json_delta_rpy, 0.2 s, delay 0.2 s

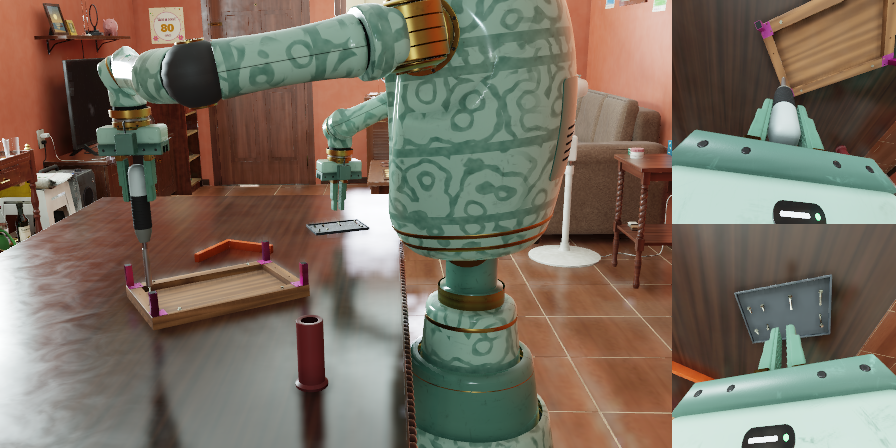R 429 -397 65, 6 1 -100, -74 -68 -5, 9. L 542 269 232, 0 -2 -100, -95 -30 0, 32. Base. Camera -227 1250 483, 36 -90 -26, -93 -37 -3

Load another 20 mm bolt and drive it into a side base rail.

{"right": {"position": {"x": 1.6, "y": -4.0, "z": -6.6}, "rotation": {"roll": -0.1, "pitch": 0.1, "yaw": -0.6}, "grip": 0.09}, "left": {"grip": 0.20}}
